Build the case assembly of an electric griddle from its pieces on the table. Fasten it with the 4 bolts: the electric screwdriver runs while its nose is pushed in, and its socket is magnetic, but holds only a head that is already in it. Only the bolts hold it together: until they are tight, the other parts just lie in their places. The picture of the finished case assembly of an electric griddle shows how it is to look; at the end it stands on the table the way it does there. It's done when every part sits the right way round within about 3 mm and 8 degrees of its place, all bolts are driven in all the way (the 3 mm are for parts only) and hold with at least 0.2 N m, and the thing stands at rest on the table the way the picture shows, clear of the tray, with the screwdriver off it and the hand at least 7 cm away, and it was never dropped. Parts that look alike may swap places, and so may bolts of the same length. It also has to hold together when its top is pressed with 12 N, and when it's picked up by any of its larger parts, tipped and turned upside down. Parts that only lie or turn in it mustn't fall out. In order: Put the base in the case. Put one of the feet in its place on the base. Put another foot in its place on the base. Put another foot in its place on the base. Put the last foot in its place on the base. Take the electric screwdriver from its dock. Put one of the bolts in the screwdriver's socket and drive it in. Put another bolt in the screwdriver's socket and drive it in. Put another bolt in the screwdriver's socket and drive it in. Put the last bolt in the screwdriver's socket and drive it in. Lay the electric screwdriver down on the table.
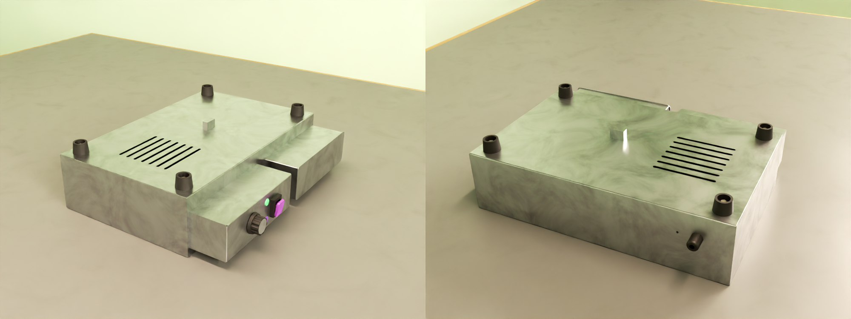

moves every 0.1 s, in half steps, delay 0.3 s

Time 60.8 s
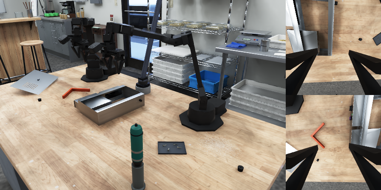C524 R413583563500600502571502430066 L465584502502600500571498429066

R500486500496500500500 L500482500500500506500
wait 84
R494490500 L502486496
R480500497498498502500 L503490488501502508500
R458512495502496506497 L504502472503506510496
R430526494503494510507 L507516452503510514500
R406536494507494512504 L512532431503512518495
R386540493509492515500 L517550415501512520500
R372544498511490515506 L526564409501514520496
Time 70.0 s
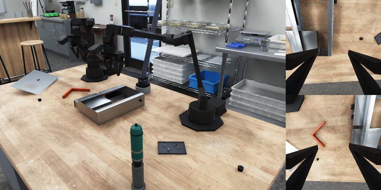C524 R410585563498600503573503432063 L465586501501600500569499427062

R366544503511488517500 L534570410499514522500
R363544513513488515500 L542574414497514522497
R364544523515488513500 L547574419495514522500
R366544532517486511495 L553576423495514522496
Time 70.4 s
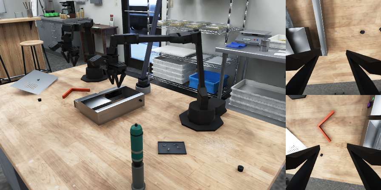C524 R393592562491599509576513437058 L468598488495600501562504422055

R365542540519486511500 L561574426493514520500
R369540546519486509497 L569572430491512519496
R372536554522486507500 L578568439489512519500
R376536562522484505500 L584564447489510517500
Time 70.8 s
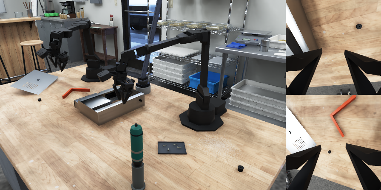C524 R372600565484597516580523445053 L475612476486599500554507416048

R379536570524484504500 L583558455487510517500
R385536577524484502495 L575550463489508513497
R388538583526484500500 L556534473491506511500
R394540587526484498497 L537520482493504510500
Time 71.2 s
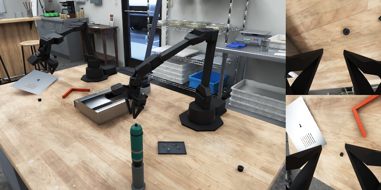C524 R352607573479594527584531456050 L488626466479598496547507412044

R400538592526482496500
R404536596526482494500
R403534602527482492500
R409532604527482490495
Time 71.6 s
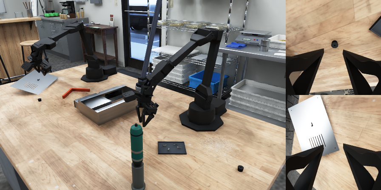C524 R336614586477590538588536470042 L497633463475597493544505410041

R419528603525484488500
R436522592523486489500
R453516571517490491500
R469508548512492495500
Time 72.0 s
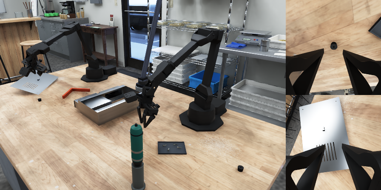C524 R321621601478585549593533485037 L498634462475597493544505410041

hold
hold
R494494506
hold
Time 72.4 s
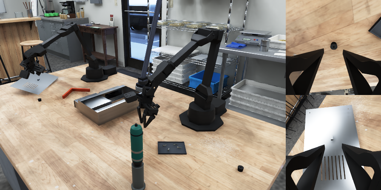C524 R314624612480581555595529493037 L498634462475597493544505410041

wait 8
L496488496
hold
hold
hold
hold
hold
R494498508500500502484
R491506515
R488516525
R486528535
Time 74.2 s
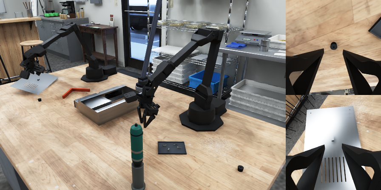C524 R314624613479580556596529494036 L498634462475597493543505410041

R483536541
R483540543
R483538541
R484532535
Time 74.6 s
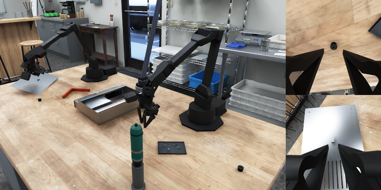C524 R313628616479580556596528495021 L498634462475597493543505410041

R486522525
R491510515
hold
hold
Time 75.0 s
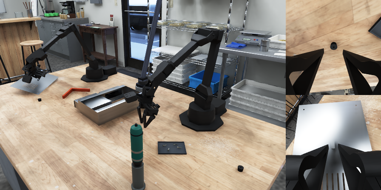C524 R311635622480580556596528494021 L498634462475597493544505410041

hold
R496494504500502502480
hold
hold
hold
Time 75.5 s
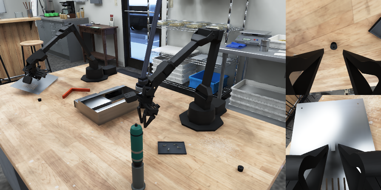C524 R310636623479580556596528494021 L498634462475597493544505410041

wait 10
R494490504
R490472499496502506500
R488452497495500508500
R486436495493500510500
R486420495
R484406495
